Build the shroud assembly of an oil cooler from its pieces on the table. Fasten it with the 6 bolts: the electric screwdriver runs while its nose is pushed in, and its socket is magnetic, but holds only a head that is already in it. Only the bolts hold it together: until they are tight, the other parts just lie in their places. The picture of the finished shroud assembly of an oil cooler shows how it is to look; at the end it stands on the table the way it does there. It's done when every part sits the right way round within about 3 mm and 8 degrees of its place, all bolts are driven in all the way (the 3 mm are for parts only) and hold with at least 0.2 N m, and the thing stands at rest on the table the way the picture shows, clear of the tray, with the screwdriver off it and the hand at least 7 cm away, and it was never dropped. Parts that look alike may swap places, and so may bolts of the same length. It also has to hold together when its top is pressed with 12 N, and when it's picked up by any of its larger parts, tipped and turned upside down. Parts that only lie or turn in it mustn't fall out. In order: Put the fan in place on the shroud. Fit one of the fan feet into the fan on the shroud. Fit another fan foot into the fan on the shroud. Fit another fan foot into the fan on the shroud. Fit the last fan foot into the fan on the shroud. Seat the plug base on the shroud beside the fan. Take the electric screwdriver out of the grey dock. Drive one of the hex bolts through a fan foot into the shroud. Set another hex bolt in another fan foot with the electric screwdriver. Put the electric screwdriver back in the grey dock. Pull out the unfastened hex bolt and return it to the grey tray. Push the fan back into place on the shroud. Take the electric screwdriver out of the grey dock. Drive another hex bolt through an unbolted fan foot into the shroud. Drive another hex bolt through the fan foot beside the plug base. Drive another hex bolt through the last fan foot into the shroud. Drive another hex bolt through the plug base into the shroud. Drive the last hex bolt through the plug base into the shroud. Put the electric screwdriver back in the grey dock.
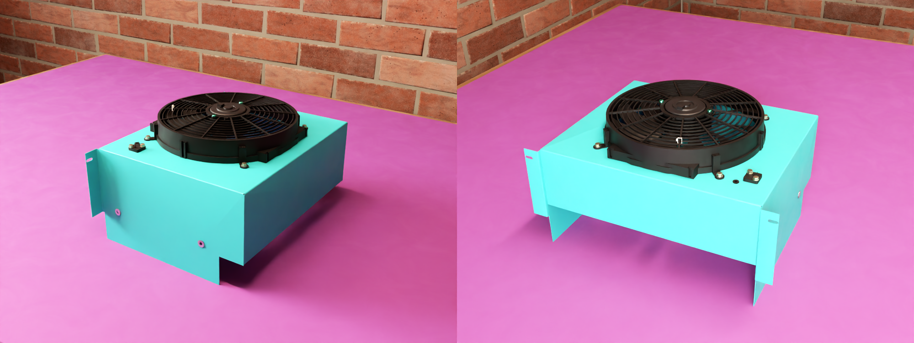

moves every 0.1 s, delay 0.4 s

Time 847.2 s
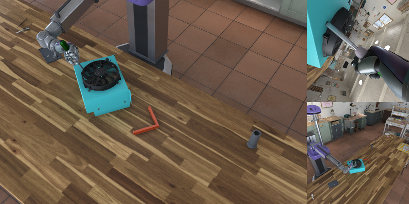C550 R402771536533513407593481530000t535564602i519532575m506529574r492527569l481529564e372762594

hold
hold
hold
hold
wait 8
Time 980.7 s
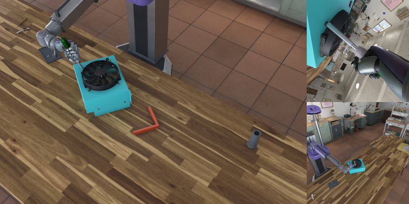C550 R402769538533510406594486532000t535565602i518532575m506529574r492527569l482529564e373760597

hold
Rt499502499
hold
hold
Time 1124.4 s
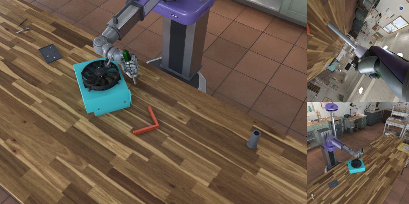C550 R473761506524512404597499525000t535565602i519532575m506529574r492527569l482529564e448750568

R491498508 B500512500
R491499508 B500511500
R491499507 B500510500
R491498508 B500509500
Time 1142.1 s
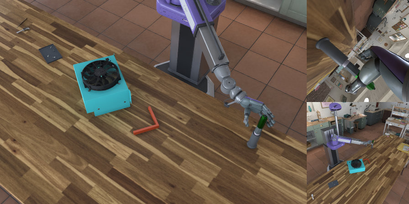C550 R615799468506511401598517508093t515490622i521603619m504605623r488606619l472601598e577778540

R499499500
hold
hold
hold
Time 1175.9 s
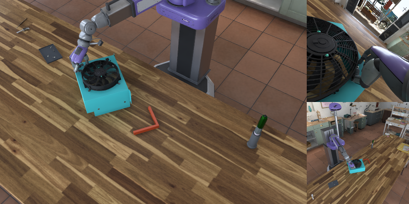C550 R404802554505600495440499420004t518532604i518564605m506537587r491531578l482532570e436749596

hold
Rt500502500i500498500
Rm500499500r500500499
Rt500504498i501495498m500499497r500499497l501500498
Rt500507497i501493496m500498496r500499496l502499496
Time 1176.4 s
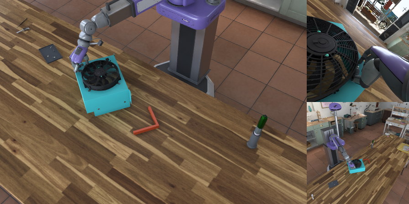C550 R404802554505600495440499420004t518531604i518564605m506537587r491531578l482532570e436749596

Rt500505498i501495498m500498496r500499496
Rt501506499i501495498m500498496r500499496l502500496
Rt500502500i500499500m500498496r500499496l502500496
Rt500498503i499503503m500500499r500500499l501500499
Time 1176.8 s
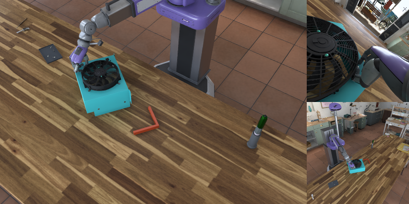C550 R404802554506600495440500420000t518536602i519559603m506535584r491531576l482532568e436750596

Rt500496502i500500502m500503506r500502505l499501507
R500500500i500497501
Rt500498501r500501503
Rt500501500i500499499
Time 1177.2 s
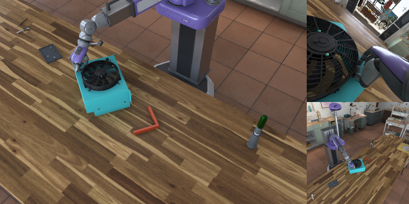C550 R404802555506600495440499420000t518538602i519556602m507533580r492530573l484531563e436749596

Rt500504500i500498498m500499498r500499497l500500498
Rm500498496r500499496l501500497
Rt500504499i500497498m500498496r500499496l501499497
Rm500499496r500499496l501500497
Ri500498499m500499497r500499496l501500497
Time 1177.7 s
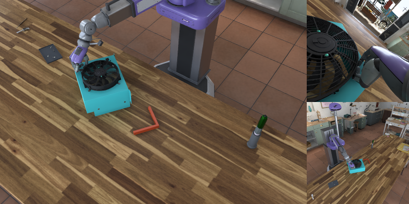C550 R404802554506600495440500420000t518537602i519555603m507536586r492532579l482532570e436749596

Rt500503499m500499497r500499496
Rr500500496
Rr500500497
Rm500500499
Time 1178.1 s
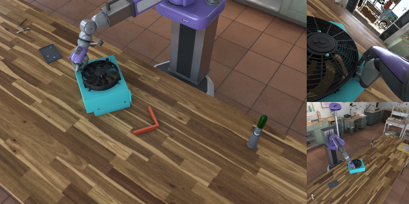C550 R405802554506600495440500420000t518539602i520553602m507534581r492530574l483531566e436749596

Rt500503499
hold
Ri500498500
hold
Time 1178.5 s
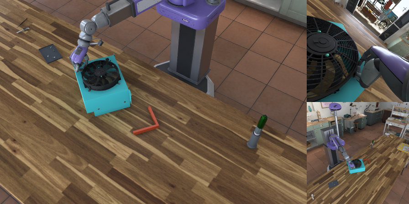C550 R405802554506600495440499420000t518539603i520554602m507533579r492530571l483531564e436749596

hold
hold
hold
hold
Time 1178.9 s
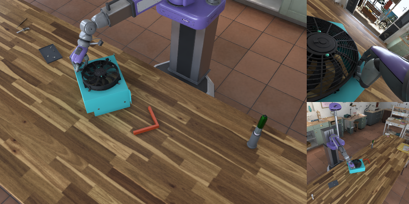C550 R405802554505600495440499420000t518539603i520554602m507534579r492530571l483531564e436749596

hold
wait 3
Rt500504498
hold
hold
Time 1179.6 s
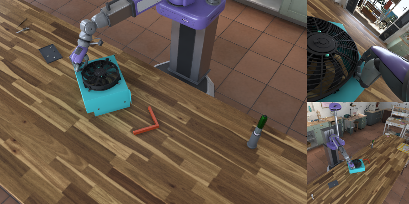C550 R405802554505600495440499420000t518539603i520553602m507534579r492530571l483531564e436749596

hold
hold
hold
hold
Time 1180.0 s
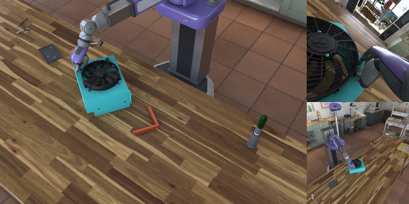C550 R405801554505600495440499420000t518540602i520553602m507534579r492530571l483531564e436749596

hold
hold
hold
hold
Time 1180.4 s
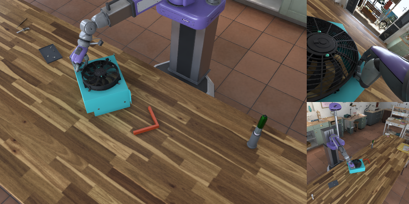C550 R405801554505600495440499420000t518540602i520553602m507534579r492530571l483531564e436749596

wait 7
Rt501504498
hold
hold
Ri500499500
hold
Rt500504498
Rt500502499r500500499
Rt500499500i500499500r500499500
Ri500501500r499500500
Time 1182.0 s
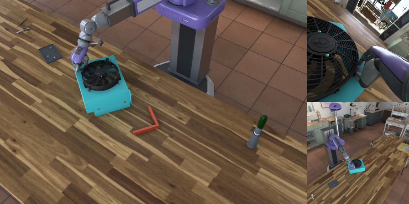C550 R405802554505600495440499420000t518539602i520553602m507534579r492530571l483531564e436749596

Rt500499500r500500499
Rt500499500i500502501r500500499
Rt500498501i500502501
Rt500496502i499504502
Rt500496502i499504501
Rt500496501
Ri500501500
Rt499494502i499504501m500501502r500500501l500500502
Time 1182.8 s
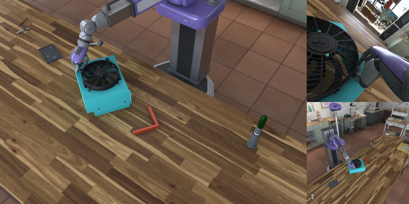C550 R404802554506600495440500420000t518538602i520555603m507534579r492530572l483531564e436749596

Rt500494500i499507501m500501503r500501503
Rt499496501i498507502l500500502
Ri499506502m500501503r499501503l500501502
R500499500t500501501i499505502m500501503r499501503l500501502
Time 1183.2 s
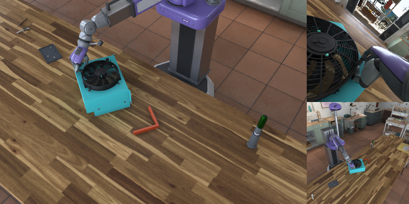C550 R404802554506600495440500420000t518534603i519558603m507534579r492530572l483531564e436749596

R500499500t500502500i500502501m499502505r499501503l500501505
R500499500t500503499i500497499m499501503r500500501l500500503
R500499501t500505497i501493497m500499498r500499496l501500499
Rt501507497i502491496m500498496r500499496l501499496
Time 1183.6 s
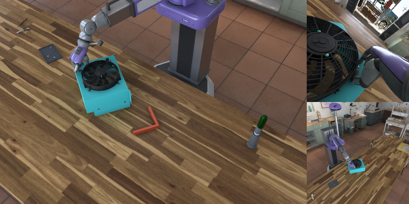C550 R404802554506600495440499420005t517529604i518564604m507535582r492531575l482532566e436749596

Rt500499501i500502501m500501502r500500501l500501502
Ri499505503m500501503l500501502
hold
Rm500501501l500500502
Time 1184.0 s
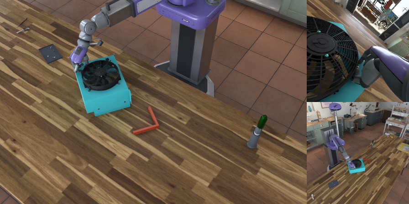C550 R404802554506600495440500420000t518533602i519560603m506535584r491531576l482532568e436749596

Rl500500502
hold
hold
hold
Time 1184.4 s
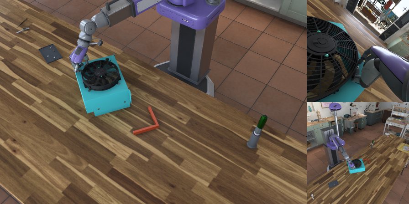C550 R404801554506600495440500420003t518532604i518563605m506536586r491531578l482532569e436749596

hold
hold
hold
hold
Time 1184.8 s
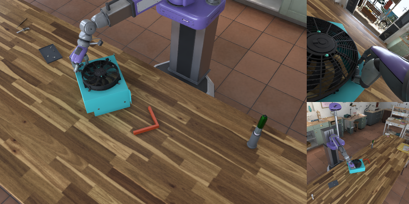C550 R404801554506600495440500420004t518531604i518564605m506537587r491531579l482532570e436749596

hold
hold
hold
hold
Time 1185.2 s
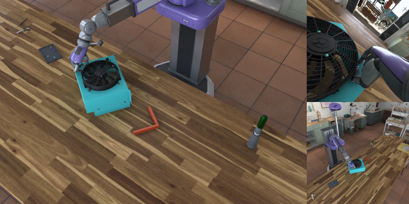C550 R404801554506600495440500420004t518531604i518564605m506537587r491531579l482532570e436749596

hold
hold
hold
Ri499501500
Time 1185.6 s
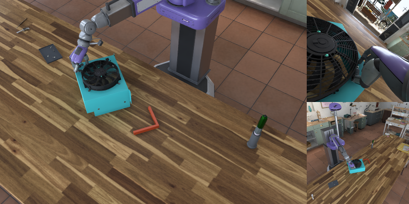C550 R404801554506600495440500420004t518531604i518564605m506537587r491531579l482532570e436749596

hold
hold
hold
hold
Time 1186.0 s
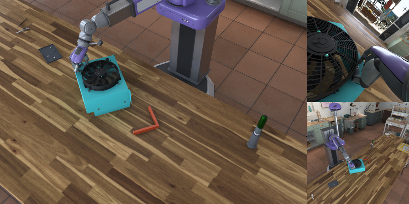C550 R404801554506600495440500420004t518531604i518564605m506537587r491531579l482532570e436749596

hold
hold
hold
hold
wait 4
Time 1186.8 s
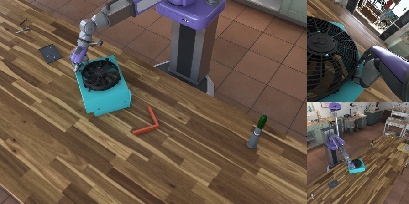C550 R404801554506600495440500420004t518531604i518564605m506537587r491531579l482532570e436749596

hold
hold
hold
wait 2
Ri500499500
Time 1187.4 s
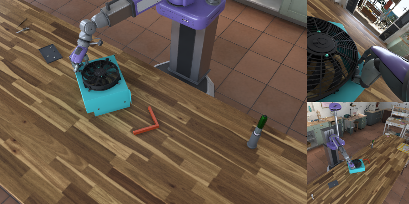C550 R404801554506600495440500420004t518531604i518564605m506537587r491531579l482532570e436749596

hold
hold
hold
hold
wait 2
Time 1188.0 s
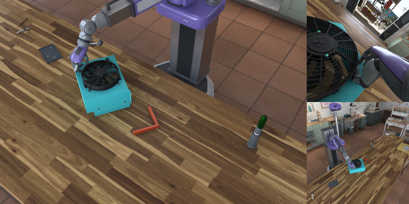C550 R404801554506600495440500420004t518531604i518564605m506537587r491531579l482532570e436749596

Ri500501500
hold
hold
hold
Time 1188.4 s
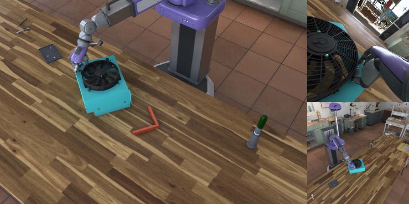C550 R404801554506600495440500420004t518531604i518564605m506537587r491531579l482532570e436749596

hold
hold
hold
hold
hold
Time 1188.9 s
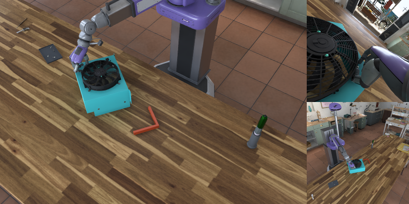C550 R404802554506600495440500420004t518531604i518564605m506537587r491531579l482532570e436749596

hold
hold
hold
hold
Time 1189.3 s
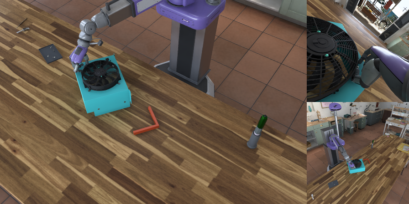C550 R404801554506600495440500420004t518531604i518564605m506537587r491531579l482532570e436749596

hold
hold
hold
hold
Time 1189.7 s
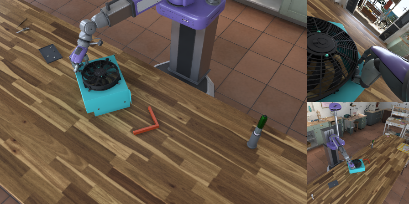C550 R404801554506600495440500420004t518531604i518564605m506537587r491531579l482532570e436749596

hold
hold
hold
hold
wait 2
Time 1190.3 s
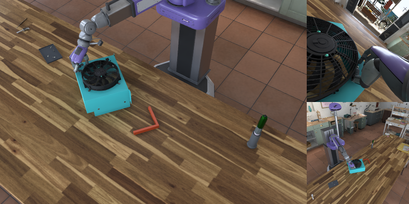C550 R404802554506600495440500420004t518531604i518564605m506537587r491531579l482532570e436749596

hold
hold
hold
hold
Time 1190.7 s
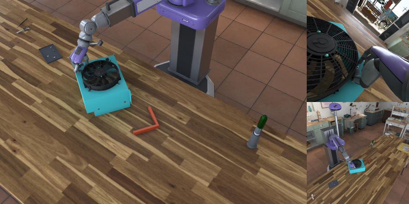C550 R404801554506600495440500420004t518531604i518564605m506537587r491531579l482532570e436749596

hold
hold
hold
hold
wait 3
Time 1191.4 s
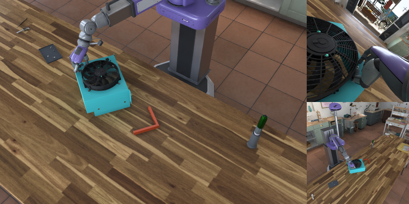C550 R404801554506600495440500420004t518531604i518564605m506537587r491531579l482532570e436749596

R500498500t500501500i500499500
R500498501498499498500t500504500i500496500
R500499501497498496500t500503499i500498499m500499499r500500498
R500500502496497494500t500505498i501495498m500498496r500499496l501500498
R500501501496497494500t501507496i502493496m500498496l501499496
R500500501496499495500t500507497m500498496r500499496l502499496
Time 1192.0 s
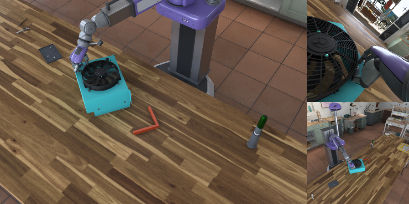C550 R404801554506600495440500420003t518532604i518564605m506537587r491531579l482532570e435749596

Rt499498500i499502501m500500499r500500499l501500500
Rt499496502m500502504r500501503l500501502
Rt500495503i499504503m500501503r500501503
Rt500498502m500501503l499501502
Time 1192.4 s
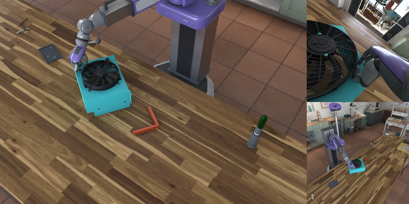C550 R405802554514599490443500418000t518538602i520557602m506535583r491531576l483531567e431750598

Rm500501502l499501503
Rt500501500
Rl500500502
hold
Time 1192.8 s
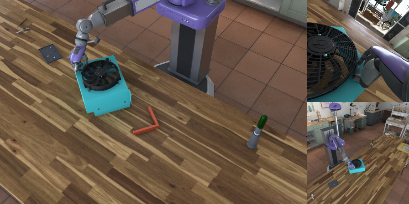C550 R405802554515598489443499418000t517534604i519560604m506536585r491531578l483532568e431750598

hold
hold
hold
hold
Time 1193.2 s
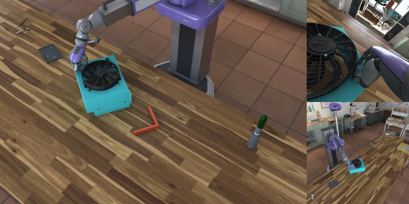C550 R405802554515598489443499418000t517535604i519560605m506537587r491532578l482532570e431750598

hold
hold
hold
hold
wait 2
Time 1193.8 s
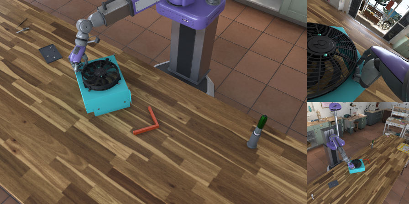C550 R405802554515598489443499418000t517535604i519560605m506537587r491532578l482532570e431750598

hold
hold
hold
hold
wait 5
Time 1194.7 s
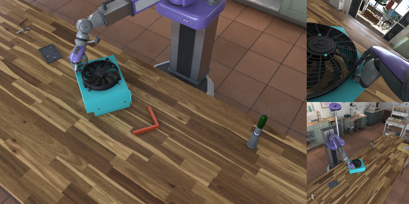C550 R405802554515598489443499418000t517535604i519560605m506537587r491532578l482532570e431750598

hold
hold
hold
hold
hold
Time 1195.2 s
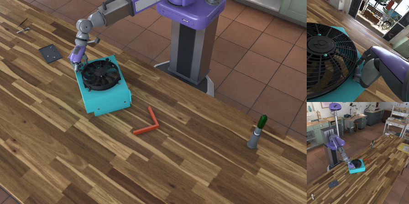C550 R405802554515598489443499418000t517535604i519560605m506537587r491532578l482532570e431750598

hold
hold
hold
hold
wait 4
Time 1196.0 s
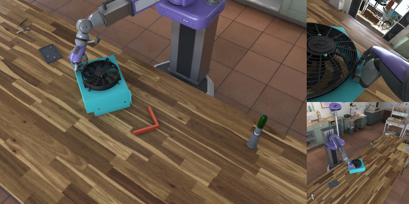C550 R405802554515598489443499418000t517535604i519560605m506537587r491532578l482532570e431750598

hold
hold
hold
hold
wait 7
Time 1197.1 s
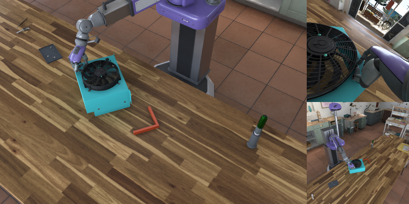C550 R405802554515598489443499418000t517535604i519560605m506537587r491532578l482532570e431750598

hold
hold
hold
hold
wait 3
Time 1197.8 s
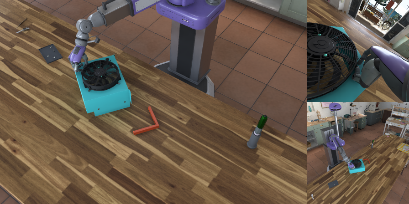C550 R405802554515598489443499418000t517535604i519560605m506537587r491532578l482532570e431750598

hold
R500500501
R500501501
R500502501
hold
R500502500
hold
Ri499501500
hold
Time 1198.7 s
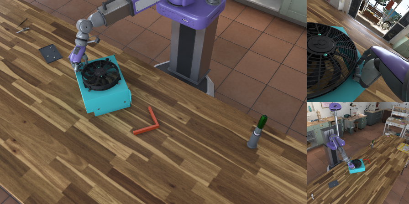C550 R405802554515598489443499418000t518535604i519560604m506537587r491532578l482532570e431750598

hold
Rt500499501
hold
hold
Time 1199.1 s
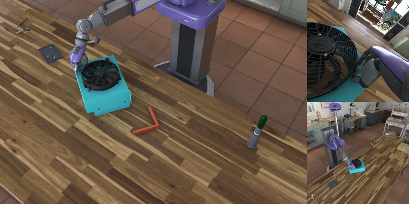C550 R405802554515598489443499418000t518535603i519560604m506537587r491532578l482532570e431751598

hold
hold
Rt499499502
Ri499501501
hold
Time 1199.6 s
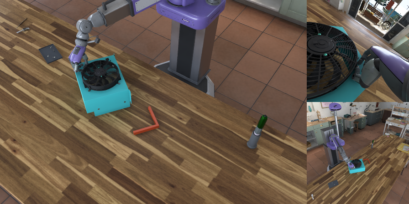C550 R405802554515598489443499418000t518535603i519560604m506537587r491532578l482532570e431751598

hold
hold
hold
hold
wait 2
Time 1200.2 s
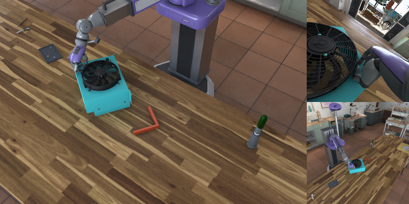C550 R405802554515598489443499418000t518535604i519561604m506537587r491532578l482532570e431750598

hold
Rt499498502
hold
hold
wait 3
